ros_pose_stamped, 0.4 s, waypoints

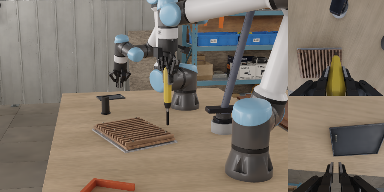R 375 -734 73, 4 -31 -95, 99 13 0, 12. L 256 76 255, -2 -1 -100, -35 94 0, 29. Camera 569 1569 539, -14 -96 -23, -99 15 0
right_pose: {position: {x: 0.3748, y: -0.7339, z: 0.0732}, orientation: {x: 0.650, y: 0.742, z: -0.108, w: 0.119}}
right_gripper: {position: 0.0124}
left_pose: {position: {x: 0.2559, y: 0.0757, z: 0.2554}, orientation: {x: 0.178, y: -0.984, z: 0.003, w: 0.009}}
left_gripper: {position: 0.0286}

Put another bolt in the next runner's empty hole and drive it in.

right_pose: {position: {x: 0.3756, y: -0.7343, z: 0.0727}, orientation: {x: 0.650, y: 0.742, z: -0.108, w: 0.119}}
left_pose: {position: {x: 0.2601, y: 0.0771, z: 0.2494}, orientation: {x: 0.185, y: -0.983, z: 0.003, w: 0.010}}
left_gripper: {position: 0.0194}
